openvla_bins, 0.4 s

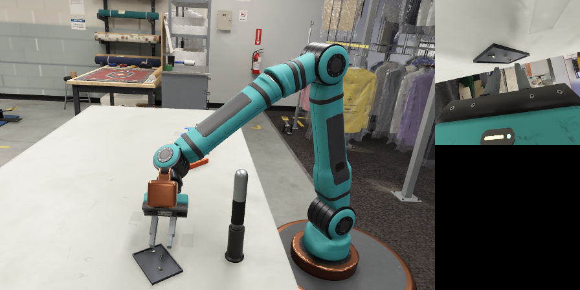R -136 235 775, -4 83 -56, 100 5 1, 31. Base. Camera 534, 5 -94 -34

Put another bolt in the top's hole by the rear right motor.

129 138 130 128 126 127 19 128 128 128
